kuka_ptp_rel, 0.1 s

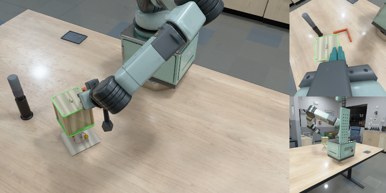R joints -51 64 -57 93 8 72 115, 432 -36 227, -35 -68 -64, -89 45 0, 6. Camera 950 440 893, -63 -34 -70, -48 88 1

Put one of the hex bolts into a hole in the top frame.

PTP_REL {A1 0.18, A2 0.21, A3 0.13, A4 -0.05, A5 0.08, A6 -0.20, A7 0.02}
GRIP(0.0)
